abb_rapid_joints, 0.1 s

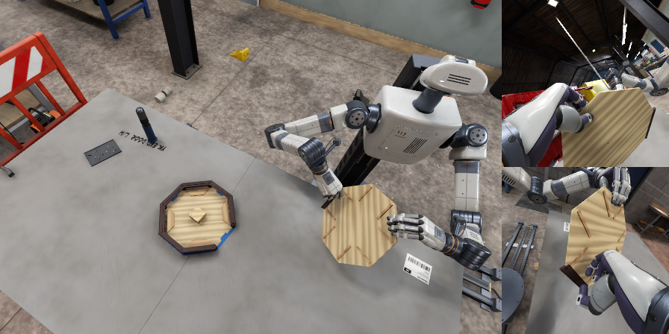R joints 24 61 6 124 101 -92 1, 395 -269 181, -14 19 -97, 68 73 5, 9, tips 17 30 106, 18 64 108, 6 44 74, -10 40 66, -21 39 60. L joints 58 10 -33 84 117 -63 -50, 524 -101 296, -14 -83 -54, 9 54 -84, 0, tips 19 -42 123, 21 -56 126, 6 -52 124, -12 -48 120, -27 -51 109. Torso joints 554. Base. Camera 918 -505 1048, -53 -9 -84, -24 97 5
T_ROB_R: MoveAbsJ [24.3,61.2,5.7,124.2,100.9,-92.0,0.6], vmax, fine, tool0;
T_ROB_R: g_MoveTo 9.4;
T_ROB_R: Set_thumb [17.2,29.6,106.4];
T_ROB_R: Set_index [17.5,64.4,108.0];
T_ROB_R: Set_middle [6.1,43.5,74.1];
T_ROB_R: Set_ring [-9.7,40.1,65.9];
T_ROB_R: Set_little [-21.3,39.2,59.5];
T_ROB_L: MoveAbsJ [58.4,10.1,-33.0,83.8,116.6,-63.4,-49.9], vmax, fine, tool0;
T_ROB_L: g_MoveTo 0.0;
T_ROB_L: Set_thumb [18.5,-42.3,123.2];
T_ROB_L: Set_index [21.4,-55.8,126.0];
T_ROB_L: Set_middle [6.3,-52.0,124.3];
T_ROB_L: Set_ring [-11.6,-48.3,119.9];
T_ROB_L: Set_little [-27.5,-50.5,109.2];
Set_torso [554.3];
Set_base [0.0,0.0,0.0];

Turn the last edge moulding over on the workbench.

T_ROB_R: MoveAbsJ [24.3,61.1,5.6,124.4,100.8,-91.9,0.8], vmax, fine, tool0;
T_ROB_R: g_MoveTo 9.9;
T_ROB_R: Set_thumb [17.1,29.5,106.4];
T_ROB_R: Set_index [17.4,64.1,107.9];
T_ROB_R: Set_middle [6.0,43.7,74.4];
T_ROB_R: Set_ring [-9.8,40.1,65.9];
T_ROB_R: Set_little [-20.6,39.5,59.8];
T_ROB_L: MoveAbsJ [64.2,11.3,-37.3,85.1,110.9,-59.4,-41.7], vmax, fine, tool0;
T_ROB_L: Set_thumb [20.3,-78.2,102.3];
T_ROB_L: Set_index [19.0,-28.6,111.6];
T_ROB_L: Set_middle [4.9,-38.7,116.7];
T_ROB_L: Set_ring [-11.5,-44.8,117.6];
T_ROB_L: Set_little [-27.3,-51.4,109.2];
Set_base [0.0,-0.1,0.0];
